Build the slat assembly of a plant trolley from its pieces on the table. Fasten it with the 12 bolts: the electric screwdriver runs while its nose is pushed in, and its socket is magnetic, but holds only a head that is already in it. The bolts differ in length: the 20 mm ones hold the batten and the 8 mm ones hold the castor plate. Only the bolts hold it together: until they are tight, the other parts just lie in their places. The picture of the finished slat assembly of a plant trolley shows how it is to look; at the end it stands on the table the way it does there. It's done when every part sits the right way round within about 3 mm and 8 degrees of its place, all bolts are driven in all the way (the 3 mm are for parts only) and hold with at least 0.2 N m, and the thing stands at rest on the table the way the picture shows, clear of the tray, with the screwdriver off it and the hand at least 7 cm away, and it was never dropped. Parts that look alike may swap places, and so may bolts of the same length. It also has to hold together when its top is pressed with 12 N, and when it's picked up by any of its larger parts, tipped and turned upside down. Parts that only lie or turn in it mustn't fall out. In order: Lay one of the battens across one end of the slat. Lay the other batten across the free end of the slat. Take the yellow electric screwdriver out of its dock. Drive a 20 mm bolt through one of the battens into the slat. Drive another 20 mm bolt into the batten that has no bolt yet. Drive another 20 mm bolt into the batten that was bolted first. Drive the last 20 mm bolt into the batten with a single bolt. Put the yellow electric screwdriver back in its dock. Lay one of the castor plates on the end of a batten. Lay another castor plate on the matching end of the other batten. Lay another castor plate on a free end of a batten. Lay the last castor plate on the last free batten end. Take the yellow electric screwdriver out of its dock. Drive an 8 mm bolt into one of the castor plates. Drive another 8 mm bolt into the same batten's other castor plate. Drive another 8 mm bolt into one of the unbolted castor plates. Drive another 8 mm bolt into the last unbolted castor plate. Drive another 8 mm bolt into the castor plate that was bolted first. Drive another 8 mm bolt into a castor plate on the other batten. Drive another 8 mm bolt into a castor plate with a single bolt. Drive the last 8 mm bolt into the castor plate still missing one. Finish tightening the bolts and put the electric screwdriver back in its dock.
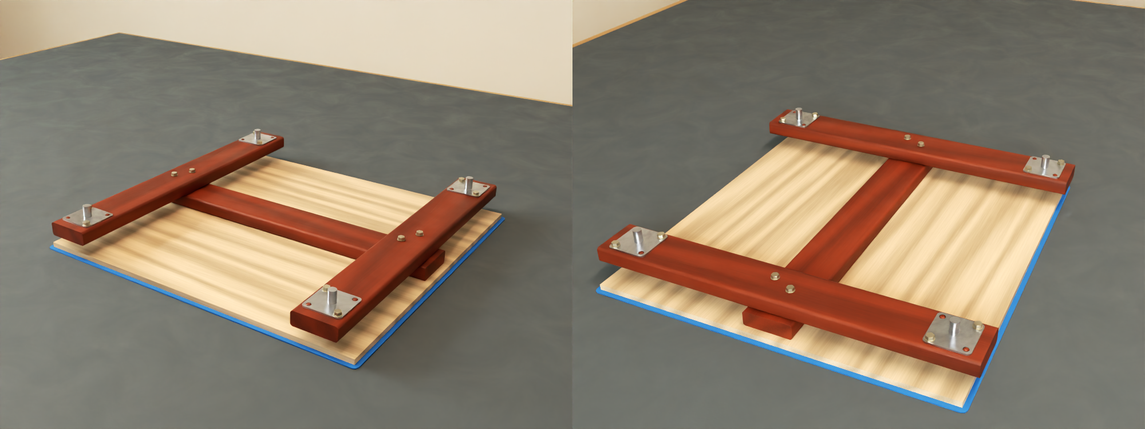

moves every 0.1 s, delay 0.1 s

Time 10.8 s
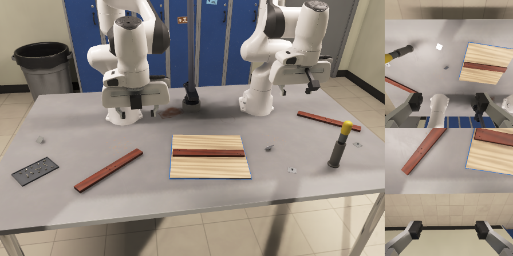C533 R462620455501600500599499516080e424538565 L594613487500600501401500483080e594536604

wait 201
R498502501500501500480
R494506503500503500500
R488513506500505500500
R481521511500509500500
R475528514500512500500
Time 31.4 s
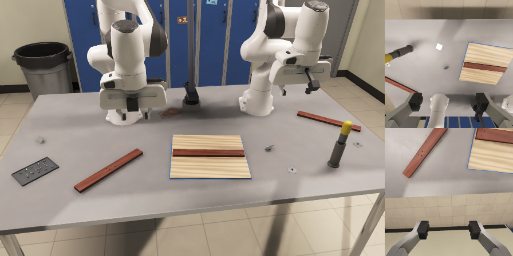C533 R458626458501600500600499508060e423538567 L594613487500600501401500483080e594536604

R470531516500513500500
R468534517500514500500
R469534517500514500500
R469535518500514500500
R468534517500515500500
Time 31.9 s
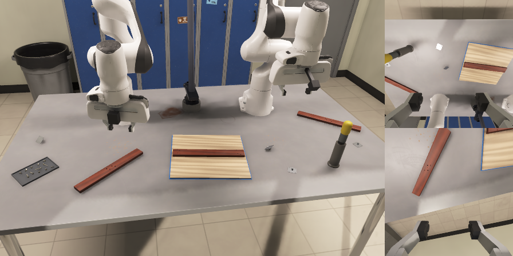C533 R443641465501600500599499485060e421537569 L594613487500600501401500483080e594536604

R469534517500515500500
R469534517500514501500
R468534518500514501500
R468534517500514500500
R468535517500514500500
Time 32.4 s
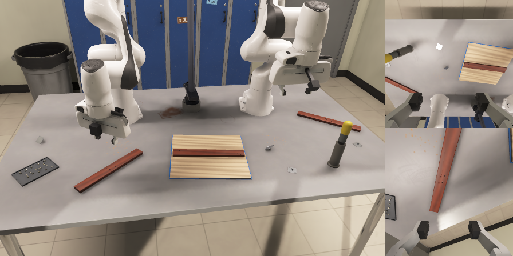C533 R424661475501600500590499457060e418537566 L594613487500600501401500483080e594536604

R468535516500514500500
R470534516499513501500
R474532514499512501500
R481529511500509500500
R488525507500505500500
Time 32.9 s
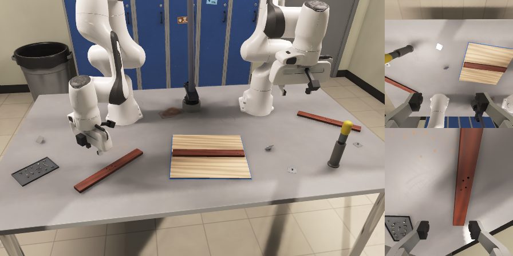C533 R410677482501600499579499438060e417540558 L594613487500600501401500483080e594536605

R495520503500502501500
R499513501
R500507500
hold
L500500500
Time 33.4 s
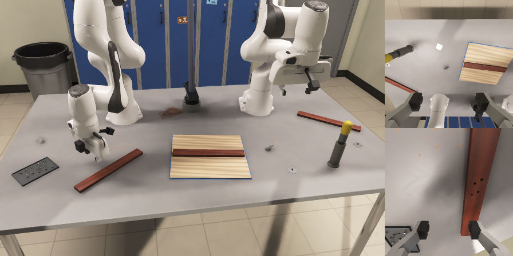C533 R408685483500600499577499436060e416543549 L594613487500600501401500483080e594536604

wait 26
R501500499
R505499496
R511499492
R518499488501499500500
R522501486
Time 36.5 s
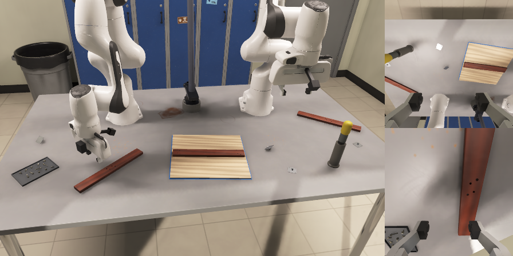C533 R410685481500600499577499436060e417543549 L594613487500600501401500483080e594536604

R521503486
R515505490500499500500
R508506495
R503504497
hold
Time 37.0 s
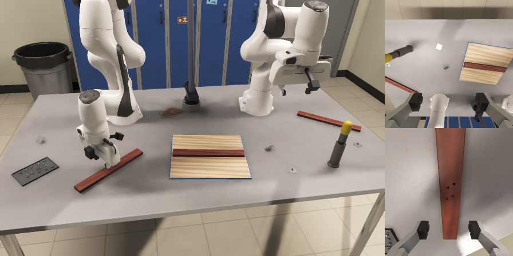C533 R419687476500600500578500437060e420546544 L594613487500600501401500483080e594536604

hold
hold
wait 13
R500503501
R500508501
R500514501
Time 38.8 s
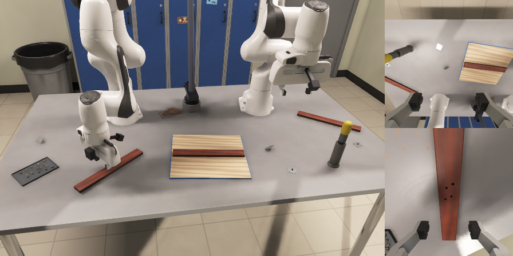C533 R419688476500600500578500437060e420546543 L594613487500600501401500483080e594536604

R500518500500500499500
R500520500
R500519500
R500515500
R500510500
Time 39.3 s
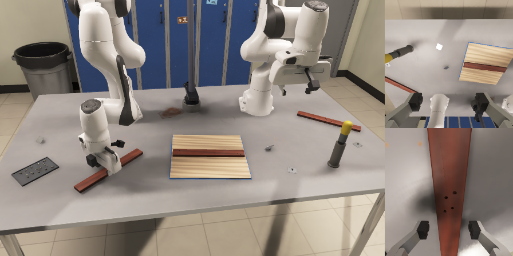C533 R419696476501600500578500437060e420551536 L594613487500600501401500483080e594536604

R500506500
hold
R500502500
hold
R500500500500500500460
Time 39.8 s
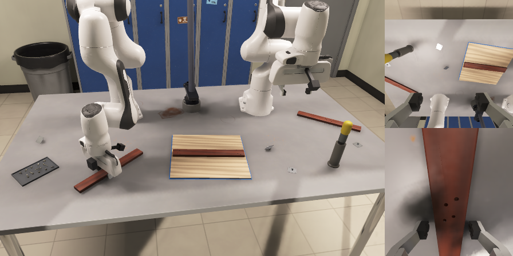C533 R419699476501600500578499437060e420553533 L594613487500600501401500483080e594536604

R500499500500500500460
R500500500500500500460
R500500500500500500460
R500500500500500500490
R500500500500500500490
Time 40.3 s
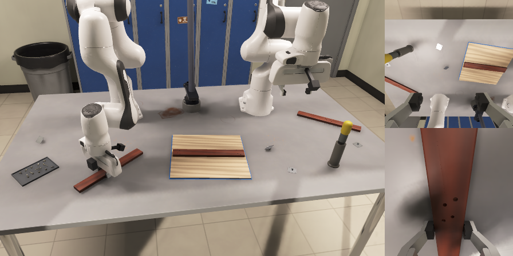C533 R419700476501600500578500437040e420553533 L594613487500600501401500483080e594536604

R500500500500500500490
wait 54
R500499500
R500495500
R501489500
R501480500
R504475500500501498500
R513471501499504492500
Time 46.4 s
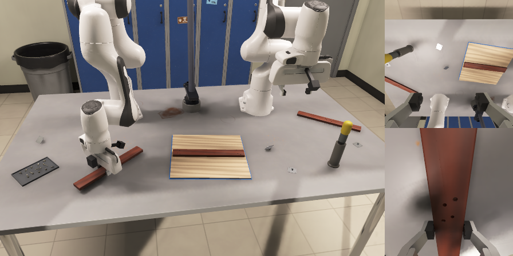C533 R419695476501600500578499437040e421550537 L594613487500600501401500483080e594536604

R522472504498506487500 L498500500500500501478
R530474505497507483500 L494502500501499503500
R535477505496508480500 L489504500502497506500
R539477506497509477500 L479507500504495511500
R543475506498509475500 L467510500506493517500
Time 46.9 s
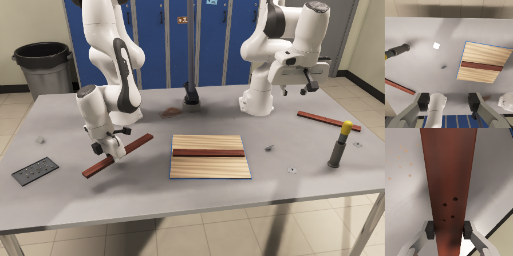C533 R433680478528596492565475429040e419542552 L590614487494600503402494480058e594536603

R546473506498509473500 L457514501509491523500
R548472506498509471500 L452515502511490526500
R548472506499508470500 L450515502512490527500
R548472506500507470500 L448515501513490527500
R548471507501507469500 L448516501515491527500
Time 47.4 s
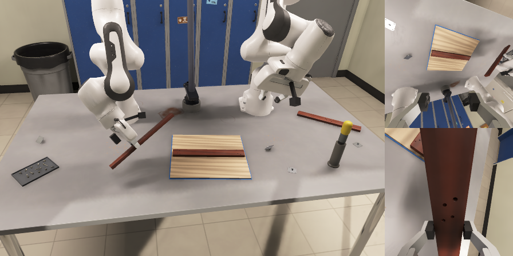C533 R455668482564574482536449422040e422539561 L569620487456589514415464463058e594538595

R548471508501506469500 L449516501516491527500
R547471507502505469500 L450516501516492527500
R547471507502504469500 L450515500517493527500
R545472506502503470500 L449515500518494526500
R543473506502502472500 L450514500518495526500
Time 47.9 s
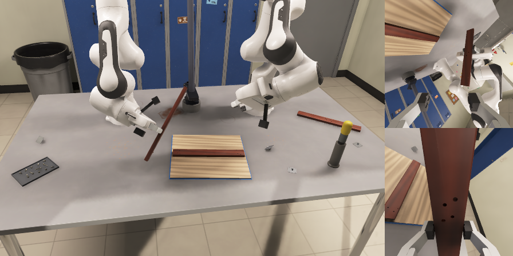C533 R480653485591532474497442418040e424538564 L542629487418552524446444438058e593543580

R537478503502501477500 L452514501517496525500
R531485501502500484500 L455513502517497524500
R522492500501500491500 L461509503514498519500
R513498499 L468506503509499513500
R507500499 L477502503504499507500
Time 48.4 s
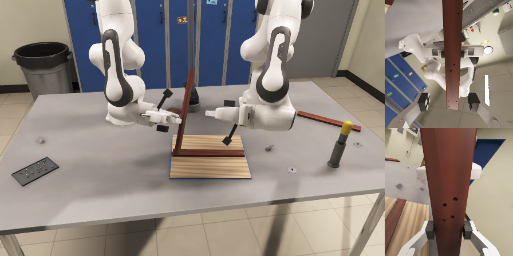C533 R499643487596500471475450417040e424540557 L516635488404504527474449418058e591555561

L486502503502500503500
L494500501
hold
hold
hold
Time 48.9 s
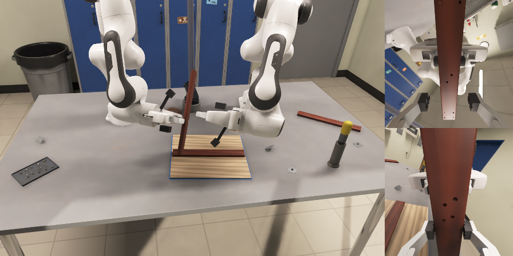C533 R500643487596500472475450417040e425540557 L511636488404500527477450417058e590556559

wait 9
L499500501
L495500501
L490501502
L484501503
L480501504500501500500
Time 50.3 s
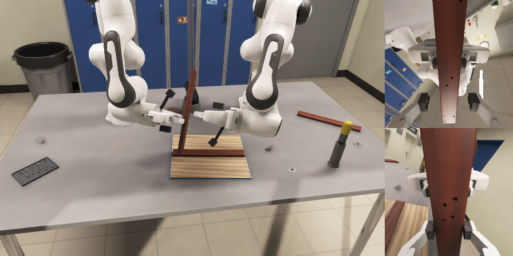C533 R500643487596500472475450417040e425540557 L508636489404500527476450417058e589556559

L480500505
L484501504
L489500503
L494500502
L498500501
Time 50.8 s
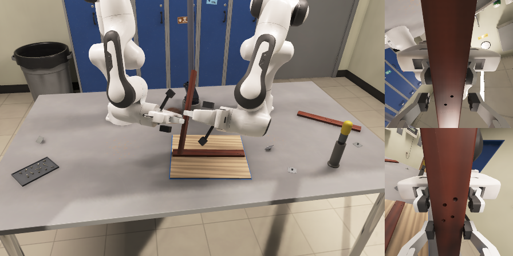C533 R500643487596500472475450417040e425540557 L499636491404500528476450417058e586557559

hold
hold
L500500500500500500460
L500500500500500500460
L500500500500500500460
L500500500500500500460
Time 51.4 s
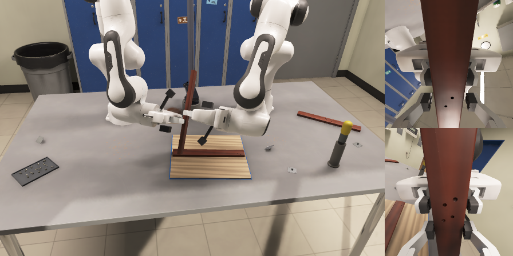C533 R500643487596500472475450417040e425540557 L499636491404500528476450417044e586557559

L500500500500500500490
L500500500500500500490
L500500500500500500490
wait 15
R500500500500500499516
hold
hold
hold
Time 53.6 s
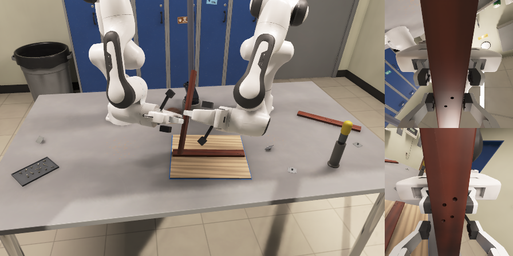C533 R500643487596499472475450417056e424541556 L499636491404500528476450417040e586557559

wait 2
R499500500
R495500501
R490499502 L501500500
R482499505 L504500499
R475499506 L508500497499500499500
R468497504 L514501496498500498500
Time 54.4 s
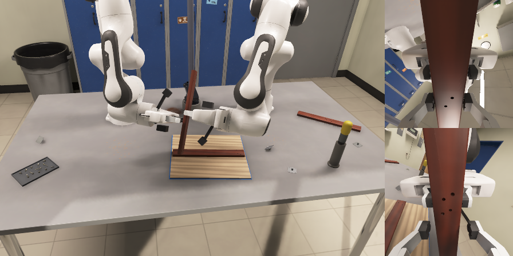C533 R496643488596499472475450417056e424540558 L500636491404500528476450417040e586557559

R464492500 L517504497496500496500
R459486497500499500500 L515511501492501491500
R456483495 L508518506487502485500
R455481492 L501526512481503478500
R456482492 L498531515478504474500
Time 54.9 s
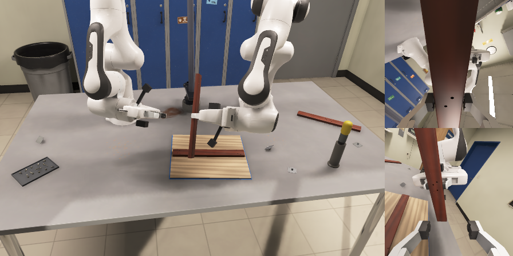C533 R473637487596499472475450417056e421537569 L507643491406520528465443426040e586553564

R459482492 L497532516477507472500
R465484493e500499508 L498533515477508471500
R475488495 L497533515477510470500
R485493497 L497533516478511470500
R493497498 L497533516480512470500
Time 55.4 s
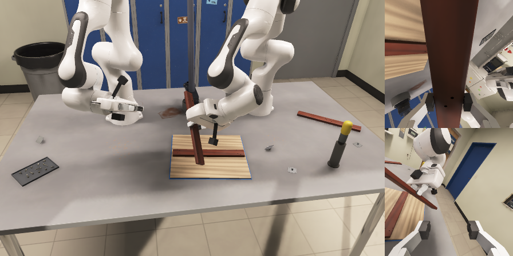C533 R456629484596499472476450417056e420536573 L506660499434572522427446458040e577549573

L497532516482513470500
R500500500 L497531516483515470500
L497531515485515471500
L498530513488513476500
L498528509491510481500
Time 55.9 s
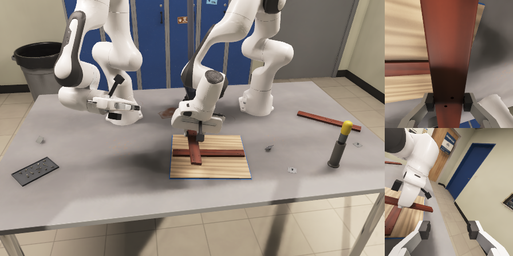C533 R455629484596499472476450417056e420536573 L505677507485599507401486491040e564552576

L499525505495506489500
L499521503498503495500
L500515502
L500509501
hold
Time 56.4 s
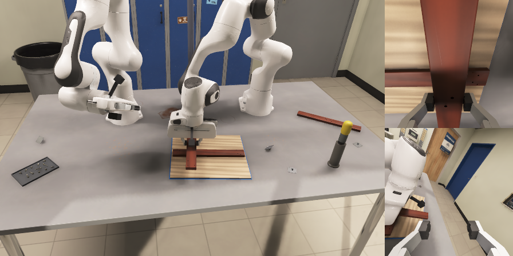C533 R455629484596499472475450417056e420536573 L505687509500600501400500500040e558556574

hold
hold
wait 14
L497501500500499499500
L492502500
L485504500
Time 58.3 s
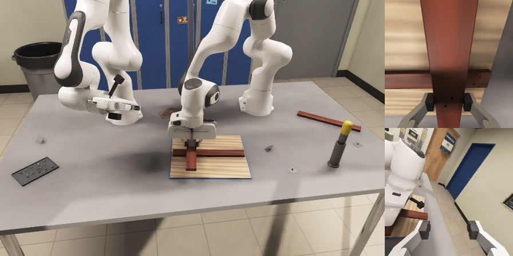C533 R455629484596499472475450417056e420536573 L504688509501600501400501498040e557557574

L479505500500499500500
L476507501
L476507500499499500500
L481508499
L489508500e490509500
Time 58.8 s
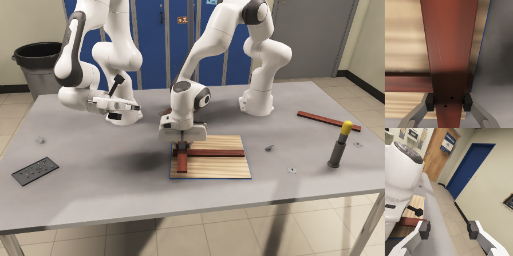C533 R455629484596499472476450417056e420536573 L493692509501600501400501497040e550563572

L496508499
L499506500
L500504500
L500503500
L500503500
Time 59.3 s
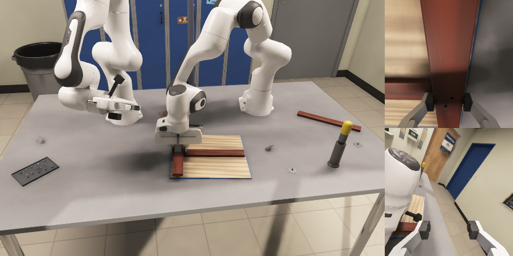C533 R455629484596499472475450417056e420536573 L491695509501600501400501497040e548565572

L500502500
L500503500
hold
hold
L500503500
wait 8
L500503500501500500518
L500502500
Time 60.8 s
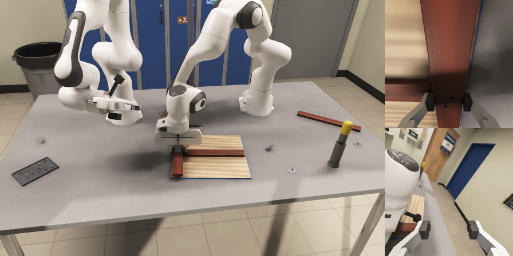C533 R455629484596499472475450417056e420536573 L491695509501600500400501497040e548565572

L500500500
hold
L499497500
L500496501
L500491500
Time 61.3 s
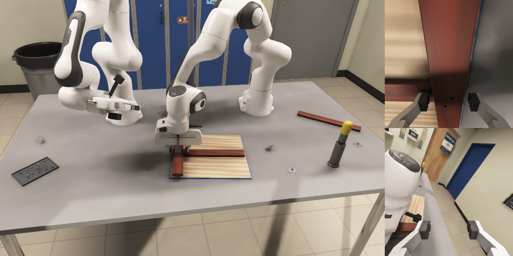C533 R455629484596499472475450417056e420536573 L491695509501600501400501497058e548565572

L500484500
L500480500
L500481500
L501488500
L500494500
